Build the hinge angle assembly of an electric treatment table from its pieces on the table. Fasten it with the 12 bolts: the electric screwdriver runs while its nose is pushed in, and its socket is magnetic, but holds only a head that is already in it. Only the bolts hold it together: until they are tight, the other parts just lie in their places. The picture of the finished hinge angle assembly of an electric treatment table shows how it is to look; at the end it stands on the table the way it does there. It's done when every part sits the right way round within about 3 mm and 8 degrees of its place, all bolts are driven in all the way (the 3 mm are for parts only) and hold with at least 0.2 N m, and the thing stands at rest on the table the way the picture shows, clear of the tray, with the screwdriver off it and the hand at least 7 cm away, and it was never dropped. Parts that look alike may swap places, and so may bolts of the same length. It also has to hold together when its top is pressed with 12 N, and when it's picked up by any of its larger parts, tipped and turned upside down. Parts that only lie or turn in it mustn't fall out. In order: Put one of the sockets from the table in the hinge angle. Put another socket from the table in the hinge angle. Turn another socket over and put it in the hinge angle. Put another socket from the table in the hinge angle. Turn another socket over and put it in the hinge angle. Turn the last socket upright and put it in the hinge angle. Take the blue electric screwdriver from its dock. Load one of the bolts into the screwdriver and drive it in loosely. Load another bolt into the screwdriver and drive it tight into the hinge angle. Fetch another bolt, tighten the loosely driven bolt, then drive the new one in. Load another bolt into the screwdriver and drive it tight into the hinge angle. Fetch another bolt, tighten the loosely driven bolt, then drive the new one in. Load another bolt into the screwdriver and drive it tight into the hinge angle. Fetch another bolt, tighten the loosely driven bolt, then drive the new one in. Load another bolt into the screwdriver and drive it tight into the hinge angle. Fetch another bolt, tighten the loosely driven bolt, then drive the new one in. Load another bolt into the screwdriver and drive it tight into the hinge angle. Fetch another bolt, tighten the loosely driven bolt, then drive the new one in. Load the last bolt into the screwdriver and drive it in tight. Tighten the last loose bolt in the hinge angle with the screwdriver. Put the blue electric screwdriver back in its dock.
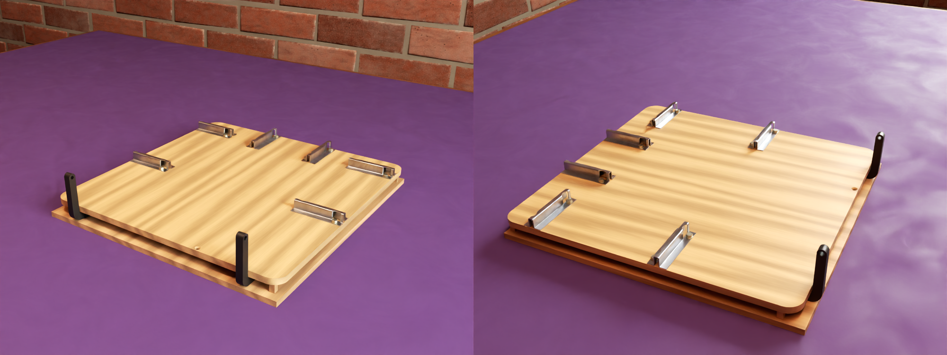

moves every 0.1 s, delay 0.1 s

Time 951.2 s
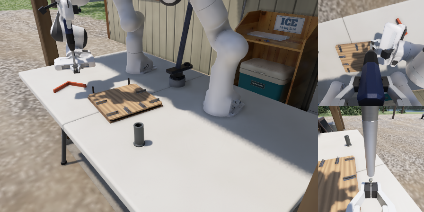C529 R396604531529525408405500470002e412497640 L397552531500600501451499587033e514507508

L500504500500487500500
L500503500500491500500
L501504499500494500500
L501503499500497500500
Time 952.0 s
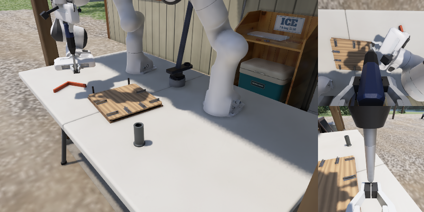C529 R396604531529525408405500470002e412497640 L397556531499600501436499576033e515507508

R500499500 L500501500500499500500
hold
hold
hold
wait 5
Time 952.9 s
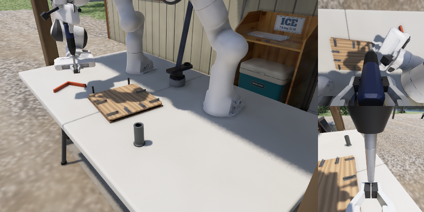C529 R396604531529525408405500470002e412497640 L397556531499600501435499576033e515507508

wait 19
R500500500499500500514
R500500500499500500510
hold
hold
hold
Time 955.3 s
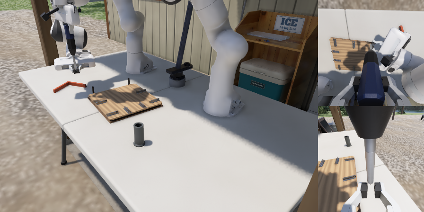C529 R396604531529524407405500470012e412497640 L397557531500600501435499576033e515507508

hold
hold
hold
R499499503
R497498509
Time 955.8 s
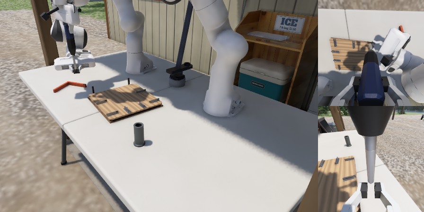C529 R396604531529524407405500470012e411497640 L397557530499600501435499576033e515507508

R494498518502500500497 L501496499
R490501531505501501500 L503491498500501500500
R487505541508501502506 L511492494500502500500
R484509547510500504500 L524502487500504500500
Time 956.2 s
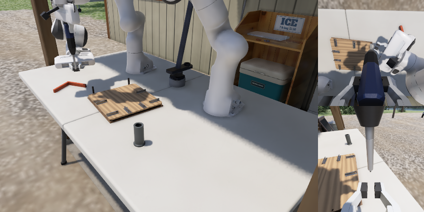C529 R394604538528527408404501471012e417494642 L397555530500600501435499576033e515506508

R484512549512500504500 L536513480500506500500
R484513551513501504500 L542518475500507500500
R485513551514501504500 L545518475500507500500
R484512550514500505500 L545519474499507499500
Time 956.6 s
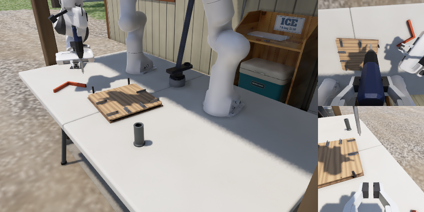C529 R388608559526543413404500472008e427488642 L410559523499600501442499581033e529495505

R483512550514500505500 L544519475499507499500
R483513551514500504500 L544519474500507499500
R483514551514501504500 L545518474500507500500
R483513551514501504500 L545518474499507500500
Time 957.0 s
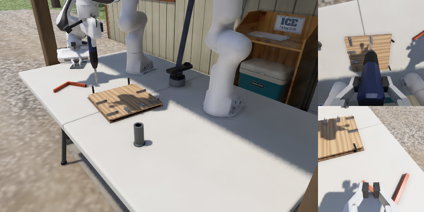C529 R381613580523560423404500472008e433485642 L428568512499600501451499587033e545486505

R484512551514501504500 L545518474499507499500
R484512551514501504500 L545517474500507499500
R485513551514500504500 L544517475500507499500
R485513550514500504500 L543517475499506499500
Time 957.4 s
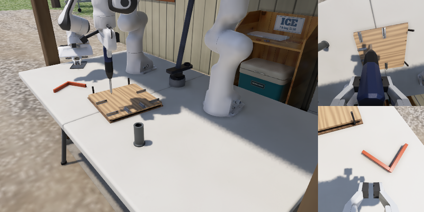C529 R375618601518575436404500473008e434485645 L447576501499600501461498592033e559482509

R484513551514501505500 L539518478499506499500
R484512551514501505500 L530519483500505499500
R484512552514501504500e493503515 L519519490500503499500
R484512551515501504500 L509516495
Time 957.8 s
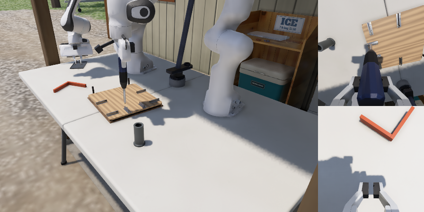C529 R369623622513586451404500474008e432486649 L463584492499600501469499595033e569481511

R484512551514501504500 L502510499
R484512551514500504500 L500504500
R485512552514501504500
R484512551514501504500
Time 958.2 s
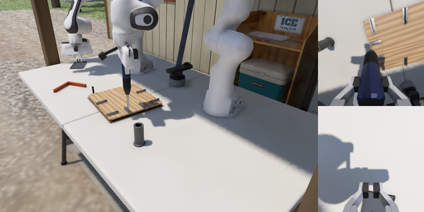C529 R363628644509595469403501474008e428488655 L465590491500600501470499595033e568481510

R483512550514501504500
R484513549514500504500
R486511545513500504500
R488510539511501504500
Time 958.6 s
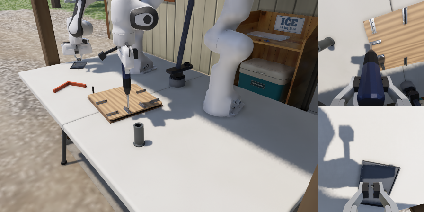C529 R357633665504599488403501475008e423491661 L465590491500600501470499595033e568481511

R490510528508501503500
R495511515505500502500
R498509506
R499505502
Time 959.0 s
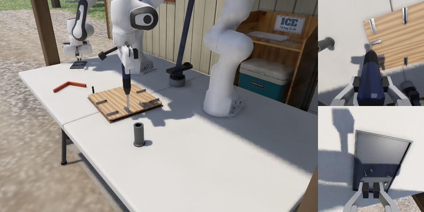C529 R353637677501600499403500476008e418495663 L465590491500600501470499595033e568481511

hold
hold
hold
hold
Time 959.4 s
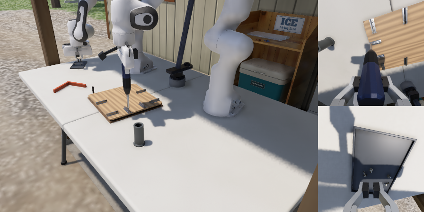C529 R353639677500600500403500476008e416496663 L465590491500600501470499595033e568481511

hold
hold
hold
hold
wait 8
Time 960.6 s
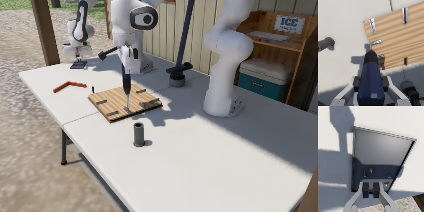C529 R353639677500600500403500476008e416496663 L465590491500600501470499595033e568481511

hold
hold
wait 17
L500499500
R501503497500502500500 L499503499
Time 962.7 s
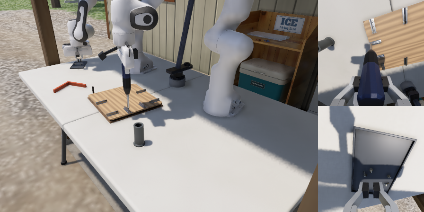C529 R353639677500600500403500476008e416496663 L465590491500600501470499595033e568481511

R502505494500504500500 L499507499
R502508491500506500500 L499509499
R501509490500508500500 L499507500
R501511491500506500500 L500505500
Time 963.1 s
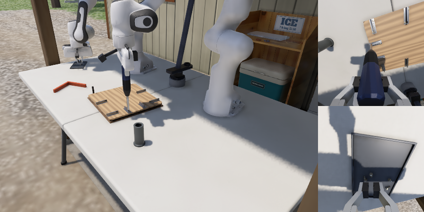C529 R353640675500600500402500481008e415496662 L464592490500600501470499595033e566481510

R501509494500504500500 L500503500
R501508498 L500502500
R500505500500500500503 L500502500
R500503501500500500503 L500501501
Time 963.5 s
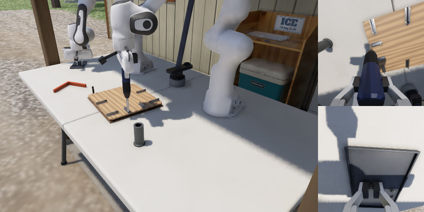C529 R354644672500600500401500488008e412499661 L464594490500600501470499595033e564481509

R500501500500500500497 L501501501
hold
hold
L500500500
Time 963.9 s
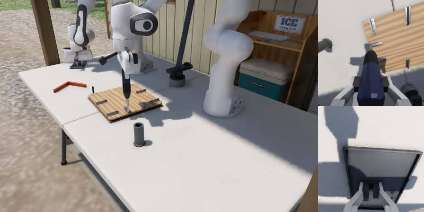C529 R354645673500600500401500488007e411499662 L464595491499600500470499595033e564481509

R500499500
R500496500
R500492499
R498492493
R495495487
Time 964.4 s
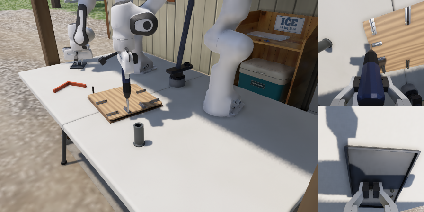C529 R354644672500600500401500488007e412498661 L464595490499600500470499595033e564481509

R495501488
R497505493
R499507497
R499506498500500500505
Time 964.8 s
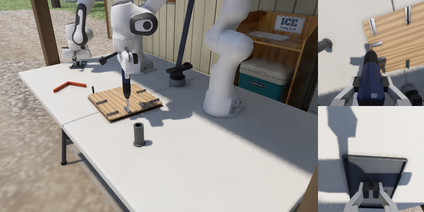C529 R352643668500600500401500488007e412498659 L464595491499600500470499595033e564481509

hold
hold
hold
hold
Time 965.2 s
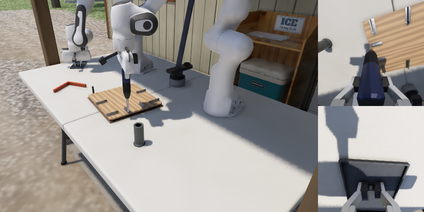C529 R352645668501600500401500488012e410499659 L464595490499600501470499595033e564481509

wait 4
R500500502500498500500
R499500504500496500500
R499500506500495500500
R499500506500495500500
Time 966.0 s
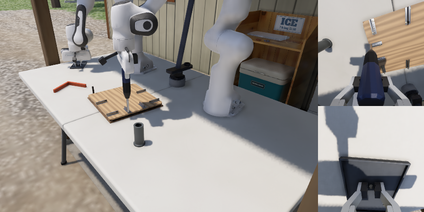C529 R352645669500600500401500485012e410499660 L464595491499600501470499595033e564481509

R499500507500495500500
R498500507500495500500
R498500506500495500500
R499500505500496500500
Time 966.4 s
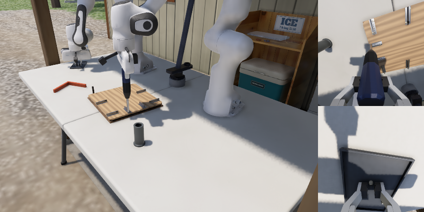C529 R351645671501600500403500478012e410499662 L464595490499600501470499595033e564481509

hold
hold
R500501500
R500501500
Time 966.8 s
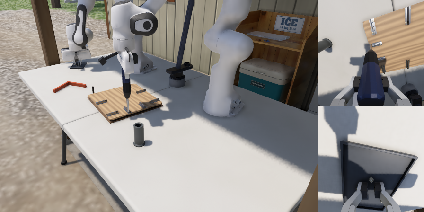C529 R351645673501600500403500474012e411500663 L464595491499600501470499595033e564481509

hold
hold
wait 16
R500500500500500500488
hold
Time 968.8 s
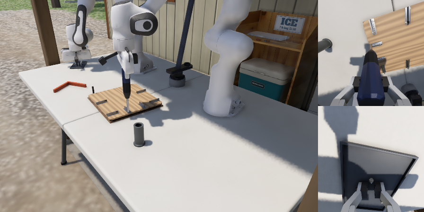C529 R351645673500600500403500474012e410500663 L464595491499600501470499595033e564481509

L501498500
hold
L500499500
hold
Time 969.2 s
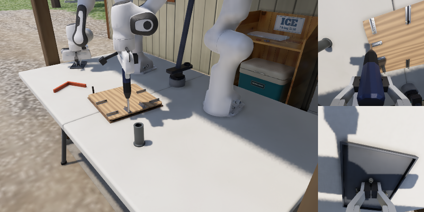C529 R351645673500600500403500474002e410500663 L465595491500600501470499595033e564481509

L499500500
R500497500
R500492500 L500500500
R500486500
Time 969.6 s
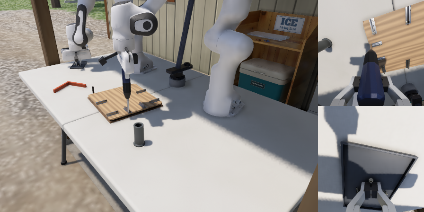C529 R351644673500600500403500474002e411499662 L465595491500600501470499595033e564482509

R500484500
R499486500
R500491500
R500495500
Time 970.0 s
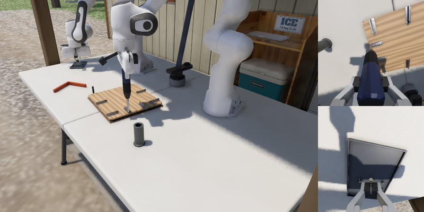C529 R351639673500600500403500474002e415496662 L465595491500600501470499595033e564482509

hold
hold
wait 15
R500500499
R501496495499500500500 L501501501
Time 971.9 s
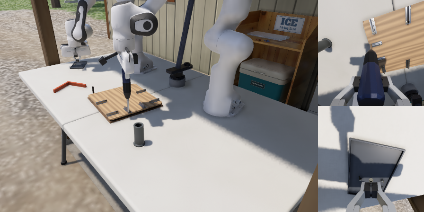C529 R351638673501600500403500474002e416495661 L465595491500600501470499595033e564481509

R503492490 L501503501
R506484480497499500500 L502504501
R510478470496499499500 L502505501
R512473462495500498500
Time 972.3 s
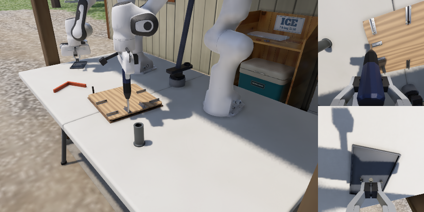C529 R352635668500600498403500474002e420493660 L465596491499600500470500595033e564481509

R515473457494500497500 L501504501
R516474455494500497500 L501504500
R516474453493499498500
R516475452493499498500 L501504500
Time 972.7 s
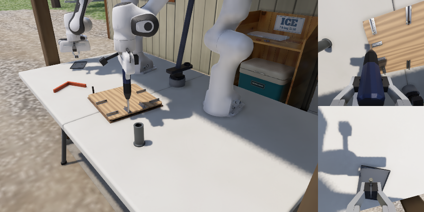C529 R358623651503599490403500474002e432486651 L465596491499600500470500595033e564481509

R516475451493499497500
R516477451492500497500
R515479450491499497500 L501504500
R516482450490499496500
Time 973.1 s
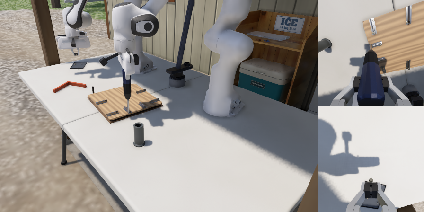C529 R364613631505598481404500474002e446482642 L465596491499600500470500595033e564482509

R516484451489499496500
R514486456489500497500 L501504501
R512489463490500497500
R509492473493499497500
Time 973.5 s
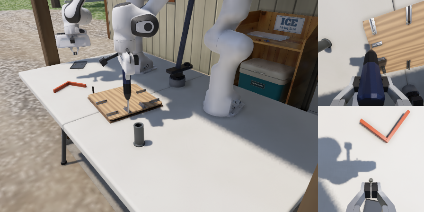C529 R370607611509594467404500473002e455481638 L465596491499600500470500595033e564482509

R506495482495499498500 L501504500
R503497491
L501504500
hold
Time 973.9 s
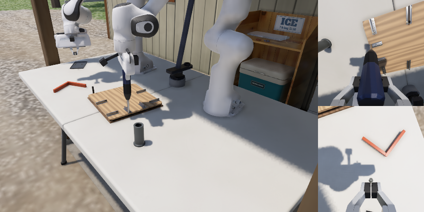C529 R373604603512591461404500472002e457481637 L465596491499600500470500595033e564482509

L501504500
hold
hold
hold
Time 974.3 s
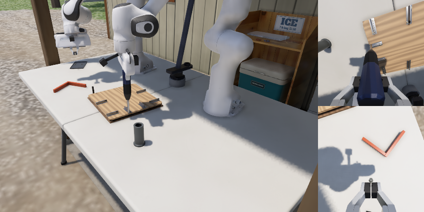C529 R373604603512591460404500472002e457481638 L465597491499600500470499595033e564482509

hold
hold
hold
hold
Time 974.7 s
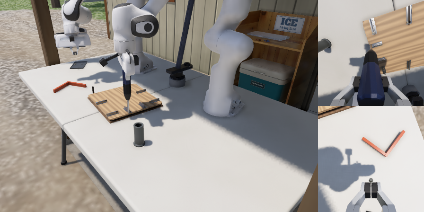C529 R373604603512591460404500472002e457481638 L465597491499600500470500595033e564482509

L501504501
hold
hold
hold
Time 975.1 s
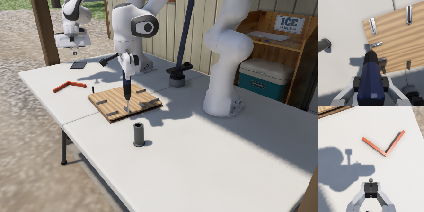C529 R373604603512591460404500472002e457481638 L465597491499600500470500595033e563482509

hold
hold
hold
hold
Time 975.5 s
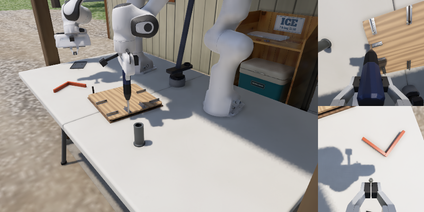C529 R373604603512591460404500472002e457481638 L465597491499600500470500595033e563482509

hold
hold
L501503500
L500500500501496499500
